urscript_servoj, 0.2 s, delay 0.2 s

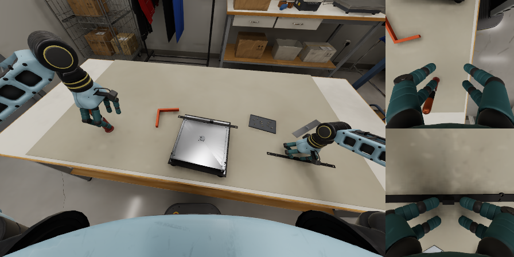R joints 53 84 -83 89 86 -60 -71, 382 -507 -1, 0 0 -100, 22 97 0, 30, tips 19 -23 109, 19 23 109, -19 23 109, -19 -23 109. L joints 72 69 -58 114 91 -107 33, 422 302 251, 0 1 -100, -98 18 0, 50, tips 19 33 131, 19 -33 131, -19 -33 131, -19 33 131. Torso joints 677. Base. Head 0 55. Camera 125 -1 607, 57 0 -82, 0 -100 0
servoj([0.9212, 1.4669, -1.4502, 1.5565, 1.5085, -1.0433, -1.2429]) # right
rq_move(187) # right
set_thumb([0.019, -0.023, 0.109]) # right
set_index([0.019, 0.023, 0.109]) # right
set_middle([-0.019, 0.023, 0.109]) # right
set_ring([-0.019, -0.023, 0.109]) # right
servoj([1.2626, 1.2019, -1.0076, 1.9960, 1.5806, -1.8643, 0.5842]) # left
rq_move(141) # left
set_thumb([0.019, 0.033, 0.131]) # left
set_index([0.019, -0.033, 0.131]) # left
set_middle([-0.019, -0.033, 0.131]) # left
set_ring([-0.019, 0.033, 0.131]) # left
set_torso([0.677])
set_base([0.000, 0.000, 0.0000])
set_head([-0.0007, 0.9613])

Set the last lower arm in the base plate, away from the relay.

servoj([0.9145, 1.4603, -1.4535, 1.5473, 1.5074, -1.0313, -1.2445]) # right
rq_move(191) # right
set_thumb([0.019, -0.021, 0.109]) # right
set_index([0.019, 0.020, 0.109]) # right
set_middle([-0.019, 0.020, 0.109]) # right
set_ring([-0.019, -0.020, 0.109]) # right
servoj([1.2628, 1.2007, -1.0079, 1.9950, 1.5802, -1.8648, 0.5845]) # left
rq_move(140) # left
set_thumb([0.018, 0.033, 0.131]) # left
set_middle([-0.019, -0.034, 0.131]) # left
set_base([0.000, 0.000, 0.0001])
